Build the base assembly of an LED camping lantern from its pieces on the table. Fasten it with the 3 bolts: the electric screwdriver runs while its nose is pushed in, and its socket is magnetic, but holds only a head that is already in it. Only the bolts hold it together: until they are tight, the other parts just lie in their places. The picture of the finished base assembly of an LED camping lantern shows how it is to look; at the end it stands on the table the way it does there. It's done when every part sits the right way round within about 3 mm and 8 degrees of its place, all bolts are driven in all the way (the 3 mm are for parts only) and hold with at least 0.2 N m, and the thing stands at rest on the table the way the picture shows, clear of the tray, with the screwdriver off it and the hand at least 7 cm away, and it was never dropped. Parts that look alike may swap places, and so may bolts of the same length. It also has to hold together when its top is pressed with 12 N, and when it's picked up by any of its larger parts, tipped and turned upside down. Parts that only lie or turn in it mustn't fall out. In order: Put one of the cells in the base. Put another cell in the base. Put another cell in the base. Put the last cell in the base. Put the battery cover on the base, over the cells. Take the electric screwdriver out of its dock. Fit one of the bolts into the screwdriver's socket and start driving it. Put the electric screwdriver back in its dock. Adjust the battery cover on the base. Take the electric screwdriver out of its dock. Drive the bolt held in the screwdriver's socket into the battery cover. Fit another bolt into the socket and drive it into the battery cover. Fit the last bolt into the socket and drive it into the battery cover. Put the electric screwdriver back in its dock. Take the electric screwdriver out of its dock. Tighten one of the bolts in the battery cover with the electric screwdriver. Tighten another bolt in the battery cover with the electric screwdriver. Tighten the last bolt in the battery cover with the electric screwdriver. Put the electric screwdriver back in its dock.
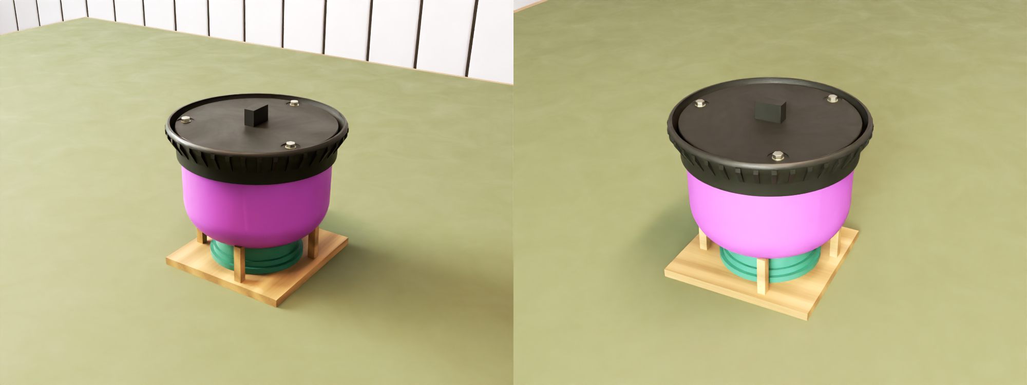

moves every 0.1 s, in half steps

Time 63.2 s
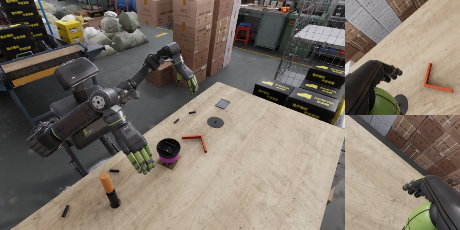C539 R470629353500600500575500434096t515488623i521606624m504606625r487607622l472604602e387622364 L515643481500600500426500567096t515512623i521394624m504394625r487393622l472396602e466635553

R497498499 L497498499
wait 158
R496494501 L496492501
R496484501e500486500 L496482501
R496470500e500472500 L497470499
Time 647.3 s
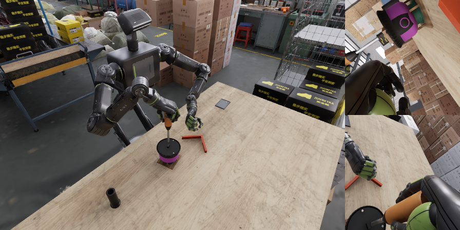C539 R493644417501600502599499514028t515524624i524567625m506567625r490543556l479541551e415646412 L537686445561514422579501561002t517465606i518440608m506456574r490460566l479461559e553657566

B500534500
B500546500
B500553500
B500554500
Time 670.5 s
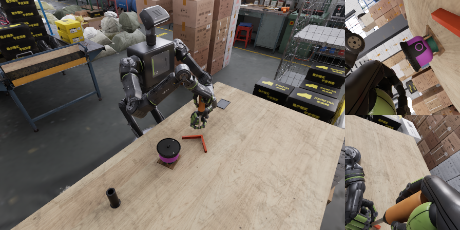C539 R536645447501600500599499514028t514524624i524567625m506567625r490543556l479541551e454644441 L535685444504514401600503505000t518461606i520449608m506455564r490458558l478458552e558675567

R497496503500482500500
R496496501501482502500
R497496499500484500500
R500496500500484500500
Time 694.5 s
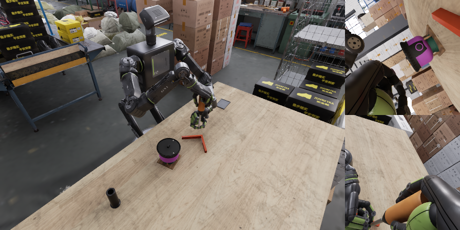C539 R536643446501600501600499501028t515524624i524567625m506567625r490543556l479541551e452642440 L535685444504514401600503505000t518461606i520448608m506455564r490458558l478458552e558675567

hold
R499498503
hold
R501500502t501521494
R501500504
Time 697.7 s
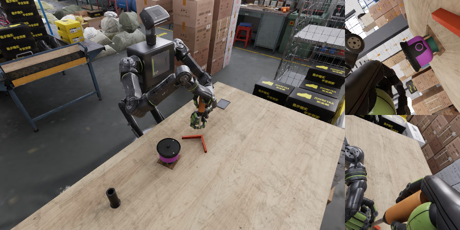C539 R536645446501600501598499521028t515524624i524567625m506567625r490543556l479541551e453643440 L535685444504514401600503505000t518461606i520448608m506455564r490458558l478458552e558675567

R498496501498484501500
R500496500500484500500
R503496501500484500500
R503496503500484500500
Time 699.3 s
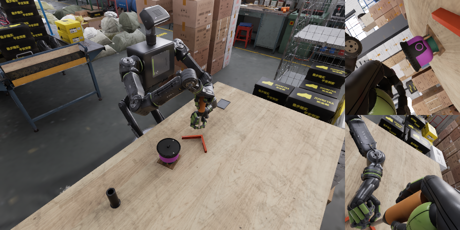C539 R536645445500600501585499553028t514524624i524567625m506567625r490543556l479541551e458641442 L535685444504514401600503505000t518461606i520448608m506455564r490458558l478458552e558675567

R501500504500528500500
R499498503500528500500
R499496503500528500500
R499496503499528498500
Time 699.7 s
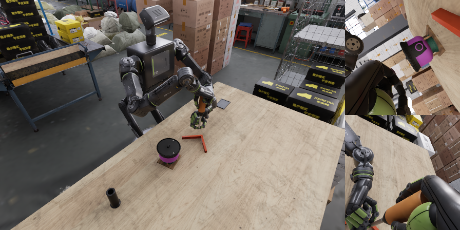C539 R536645446501600501595499532028t514524624i524567625m506567625r490543556l479541551e455642441 L535685444504514401600503505000t518461606i520448608m506455564r490458558l478458552e558675567

R499498503500528500500
R499496503500528500500
R499494503500526500500
R499496503498526501500
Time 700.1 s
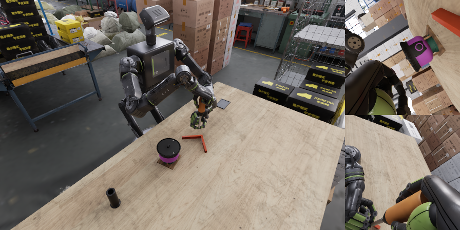C539 R536645445501600501599499512028t514524624i524567625m506567625r490543556l479541551e453643440 L535685444504514401600503505000t518461606i520448608m506455564r490458558l478458552e558675567

R500498504497528499500
R500496504499528498500
R499494503500528500500
R499496503500528500500
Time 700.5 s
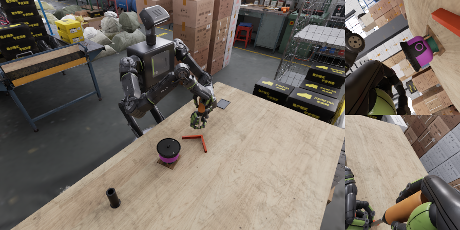C539 R536645445501600501600499491028t514524624i524567625m506567625r490543556l479541551e452643440 L535685444504514401600503505000t518461606i520448608m506455564r490458558l478458552e558675567

R499498503500528500500
R499496503500526500500
R500494504500526500500
R498496505498528501500
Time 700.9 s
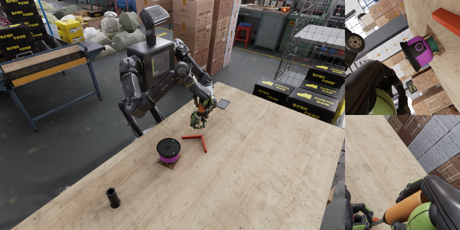C539 R536645445502600501595499470028t514524624i524567625m506567625r490543556l479541551e452643440 L535685444504514401600503505000t518461606i520448608m506455564r490458558l478458552e558675567

R499498503497528499500
R499496503499528498500t503521494
R500494504500526500500
R500494504500526500500
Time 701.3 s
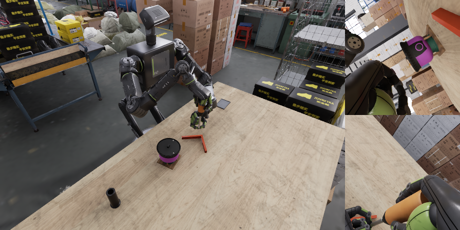C539 R536645445502600500588498453028t515524624i524567625m506567625r490543556l479541551e454643441 L535685444504514401600503505000t518461606i520448608m506455564r490458558l478458552e558675567

R500496504500526500500t502521494
R499498503500518500500
hold
L499496503
hold
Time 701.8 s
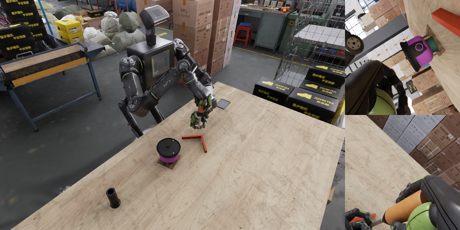C539 R536645445502600500582498442028t515524624i524567625m506567625r490543556l479541551e456642441 L535685444504514401600503505000t518461606i520448608m506455564r490458558l478458552e558675567

Re527536520
hold
R501496504
R499492503e495488493
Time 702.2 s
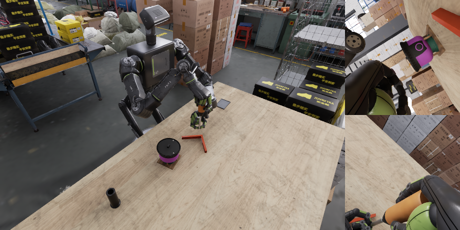C539 R536645445502600500582498442028t515524624i524567625m506567625r490543556l479541551e459647444 L535685444504514401600503505000t518461606i520448608m506455564r490458558l478458552e558675567

Re490482491
R499492503
R499490503t501521494e493486494
R499492503e491484493
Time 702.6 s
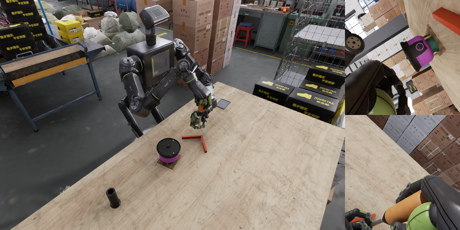C539 R536645445502600500582498442028t515524624i524567625m506567625r490543556l479541551e457644442 L535685444504514401600503505000t518461606i520448608m506455564r490458558l478458552e558675567

R499490503 Li500504498
R500490504e496484495
R500490504
R499486503
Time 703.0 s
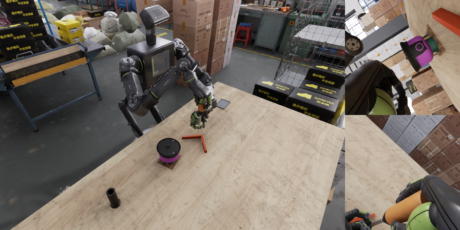C539 R536643445502600499582498442028t514524624i524567625m506567625r490543556l479541551e456641441 L535685444504514401600503505000t518461606i519448608m506455564r490458558l478458552e558675567

R499486503
R499486503t502521494
hold
hold
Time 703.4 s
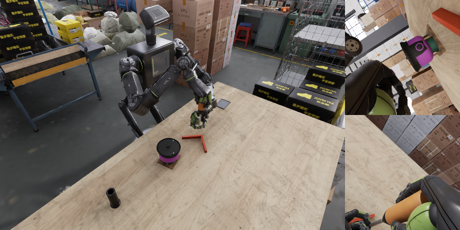C539 R536642445502600500582498442028t514524624i524567625m506567625r490543556l479541551e456640441 L535685444504514401600503505000t518461606i519448608m506455564r490458558l478458552e558675567

hold
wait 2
R499494503498496501500
R499492503498484501500
R501492502500474500500 L499498503
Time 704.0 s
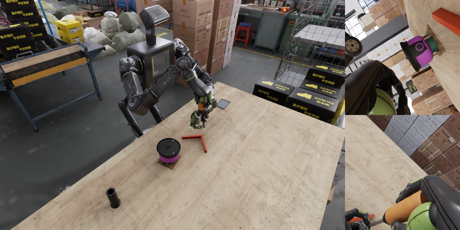C539 R536641445502600499585498447028t514524624i524567625m506567625r490543556l479541551e456640441 L535685444504514401600503505000t518461606i519448608m506455564r490458558l478458552e558675567

R501492502500468500500
R501490502500464500500
R503490501500464500500
R505492502500464500500
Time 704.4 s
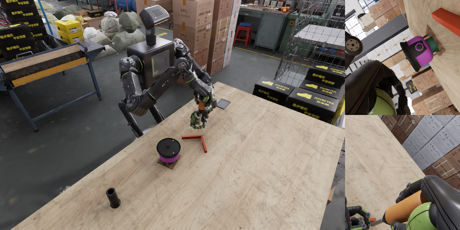C539 R536641445502600500595498470028t514524624i524567625m506567625r490543556l479541551e454640440 L535685444504514401600503505000t518461606i519448608m506455564r490458558l478458552e558675567

R505490502500464500500
R503490503500464500500
R503490503500468500500
R503490503500474500500
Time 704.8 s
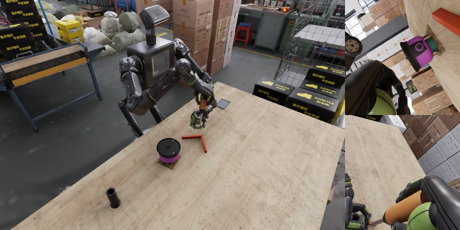C539 R537640445501600500600499496028t514524624i524567625m506567625r490543556l479541551e455639440 L535685444504514401600503505000t518461606i519448608m506455564r490458558l478458552e558675567

hold
hold
hold
hold
hold
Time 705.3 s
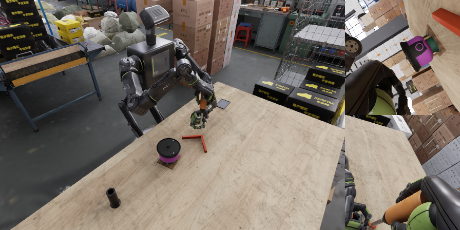C539 R537639445501600500600499501028t514524624i524567625m506567625r490543556l479541551e455639440 L535685444504514401600503505000t518461606i519448608m506455564r490458558l478458552e558675567

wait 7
R500496504
R498498507
R495502508
R492506507
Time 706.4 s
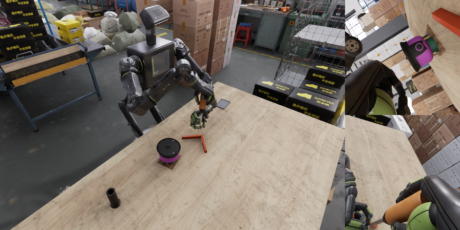C539 R537640445501600500600499501028t514524624i524567625m506567625r490543556l479541551e455640440 L535685444504514401600503505000t518461606i519448608m506455564r490458558l478458552e558675567

R494506507
R496506506
R496506506
R498506505
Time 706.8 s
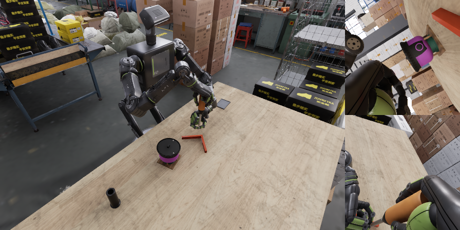C539 R536643446501600500600499501028t514524624i524567625m506567625r490543556l479541551e453642440 L535685444504514401600503505000t518461606i519448608m506455564r490458558l478458552e558675567

R500504504
R501502502
hold
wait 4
Ri498488497
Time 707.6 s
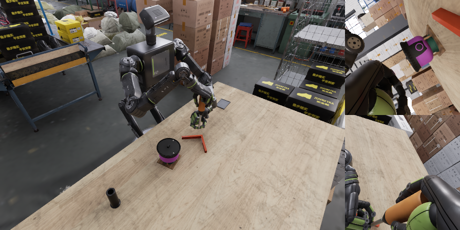C539 R536644446501600500600499501028t514524624i524567625m506567625r490543556l479541551e453642440 L535685444504514401600503505000t518461606i519448608m506455564r490458558l478458552e558675567

hold
Li501504497
Lt499497498
hold
